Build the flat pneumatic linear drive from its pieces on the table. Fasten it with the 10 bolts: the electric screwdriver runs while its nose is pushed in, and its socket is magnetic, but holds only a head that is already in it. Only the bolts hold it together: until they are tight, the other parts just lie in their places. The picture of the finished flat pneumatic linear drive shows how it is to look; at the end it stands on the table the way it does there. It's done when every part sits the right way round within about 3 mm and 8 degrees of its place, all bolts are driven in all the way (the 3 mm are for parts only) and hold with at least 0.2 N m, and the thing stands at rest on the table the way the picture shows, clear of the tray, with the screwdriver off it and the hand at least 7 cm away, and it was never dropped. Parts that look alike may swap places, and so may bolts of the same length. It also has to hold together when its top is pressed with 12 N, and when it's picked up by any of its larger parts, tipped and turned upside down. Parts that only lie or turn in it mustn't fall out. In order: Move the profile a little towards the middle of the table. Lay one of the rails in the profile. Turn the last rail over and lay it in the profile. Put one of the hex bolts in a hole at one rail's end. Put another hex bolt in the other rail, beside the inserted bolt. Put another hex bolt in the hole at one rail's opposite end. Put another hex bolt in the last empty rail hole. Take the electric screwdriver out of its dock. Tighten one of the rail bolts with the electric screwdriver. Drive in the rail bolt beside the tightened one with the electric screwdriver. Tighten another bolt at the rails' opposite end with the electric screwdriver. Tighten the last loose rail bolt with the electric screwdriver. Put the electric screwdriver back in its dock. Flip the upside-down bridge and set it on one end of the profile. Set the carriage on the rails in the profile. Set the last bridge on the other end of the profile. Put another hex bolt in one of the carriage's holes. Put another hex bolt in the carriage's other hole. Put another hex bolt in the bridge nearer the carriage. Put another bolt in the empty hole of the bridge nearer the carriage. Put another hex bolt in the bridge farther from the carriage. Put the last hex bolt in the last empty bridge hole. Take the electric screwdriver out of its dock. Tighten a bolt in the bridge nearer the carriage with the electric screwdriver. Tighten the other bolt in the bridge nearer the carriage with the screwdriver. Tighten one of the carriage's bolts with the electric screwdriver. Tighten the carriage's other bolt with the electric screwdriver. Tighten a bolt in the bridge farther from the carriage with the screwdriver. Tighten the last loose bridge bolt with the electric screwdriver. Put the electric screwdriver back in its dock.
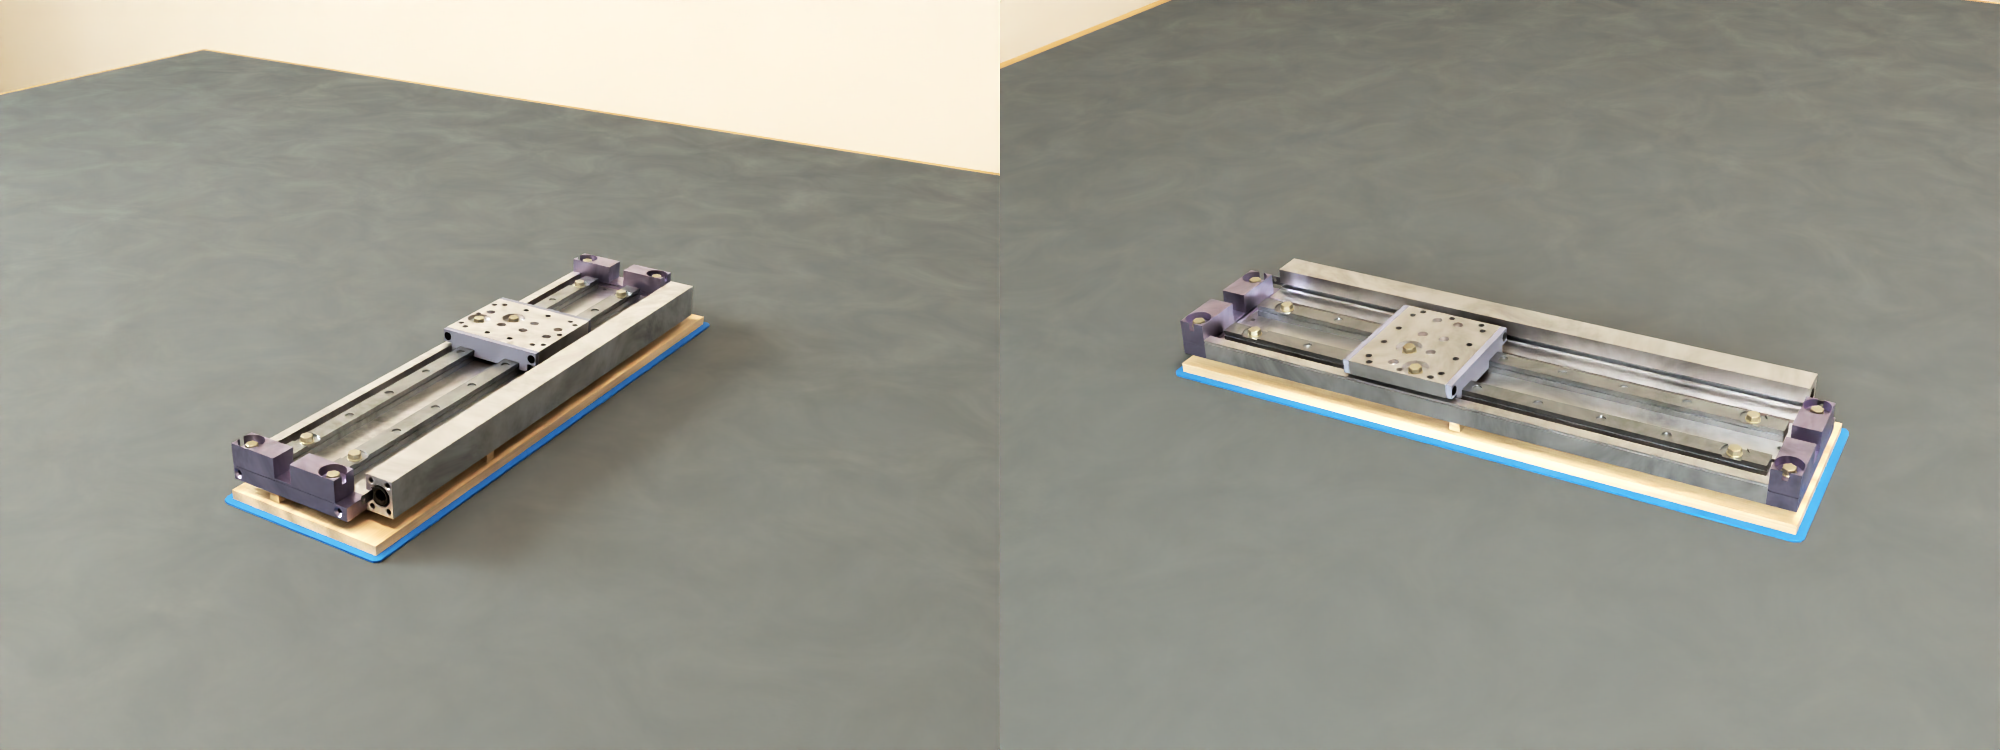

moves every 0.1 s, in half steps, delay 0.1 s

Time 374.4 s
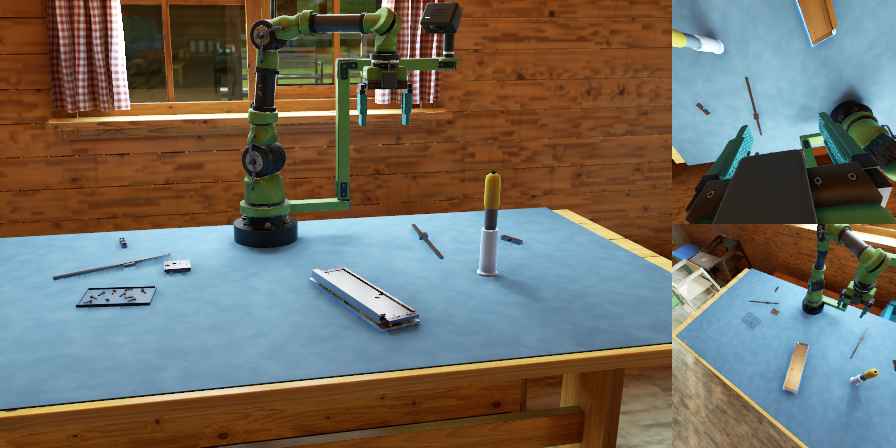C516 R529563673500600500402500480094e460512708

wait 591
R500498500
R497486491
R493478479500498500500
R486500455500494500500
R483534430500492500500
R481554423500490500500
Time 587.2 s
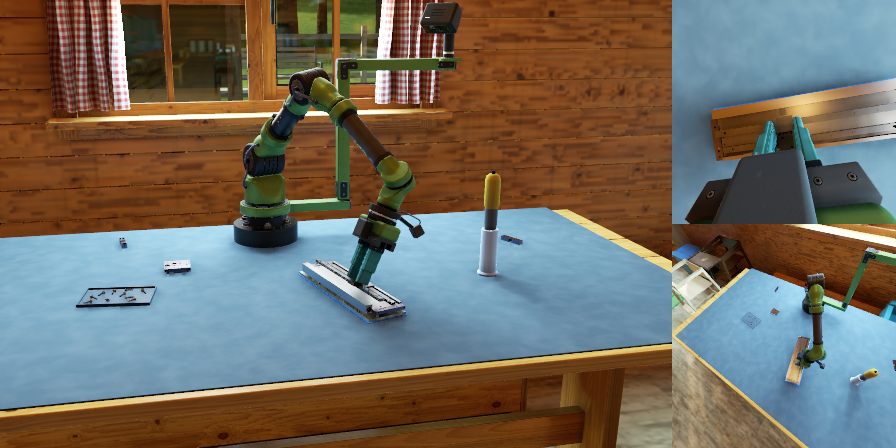C516 R511635605462590479452500588026e486539661

R500510500
R500506500
R500504500
R500502500
R500504503
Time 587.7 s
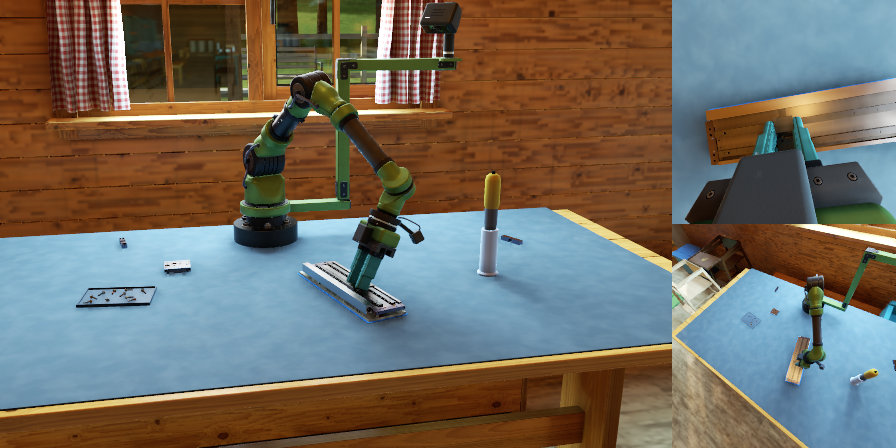C516 R511637604462590479452500588026e486541660

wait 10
R499502501
hold
R499502499
R501502499
hold
hold
R503502500
R503502503
R501500504
hold
hold
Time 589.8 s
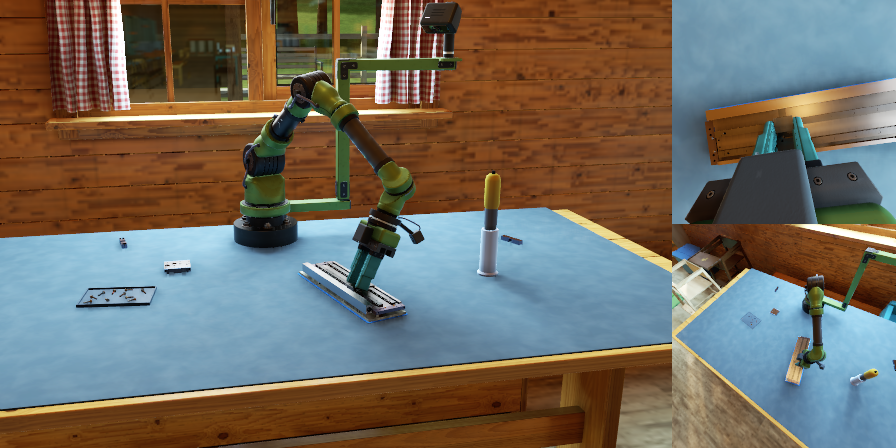C516 R511637604461590479452500588026e487541660

R500502503500500500500
R499502501
R497502500
R499502499
hold
R501502499
hold
R501504501
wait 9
R500504500
R501504499
R500502497
R501502499
hold
R503500500
R503500503
R501500504
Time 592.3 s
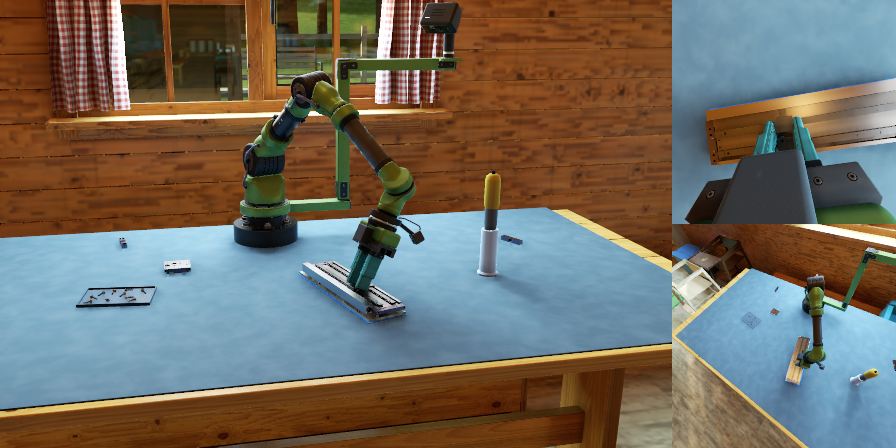C516 R511637604461590479452500588026e487541660

hold
R500500503
hold
R499502501
R499502499
R497502497
R499502496
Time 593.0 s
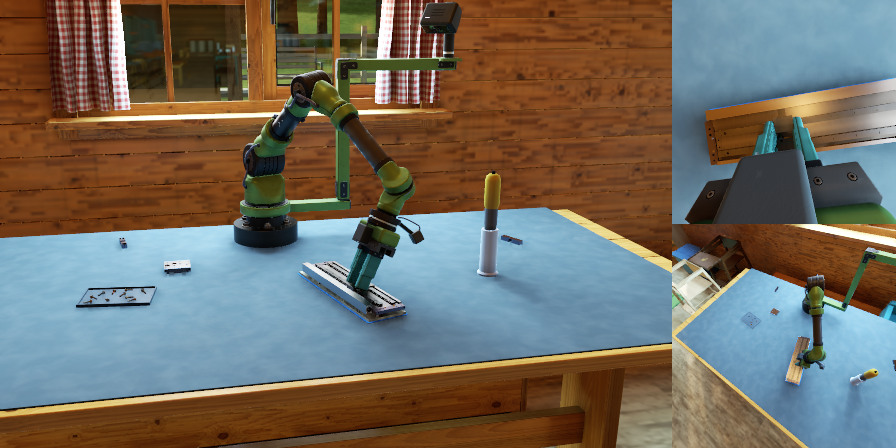C516 R510637605462590479452500588026e487540660

hold
R500500497
R501500499
R501500501
R501502501
R501504501
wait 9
R503502500
R504500499
hold
R504502501
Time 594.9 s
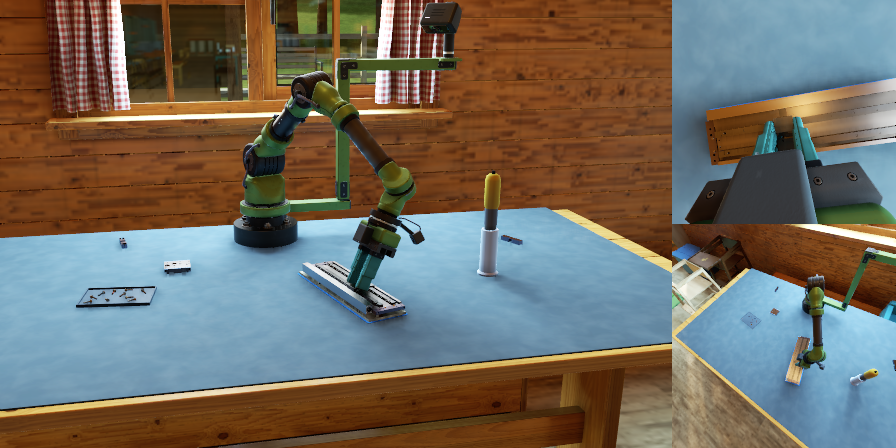C516 R511637604461590479452500588026e487541660

R503502503
R501504504
R500504506
R499504504
R497502503
hold
R497502500
hold
R499502499
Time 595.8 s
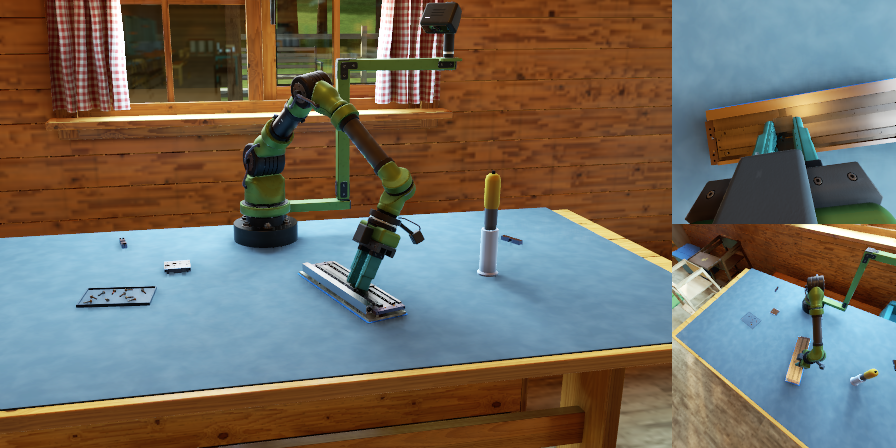C516 R511637604462590479452500588026e487541660

hold
R501502499
hold
R501502501
hold
hold
R501504501
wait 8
R501504501500502500515
R501504501500502500508
hold
R501504501500500497500
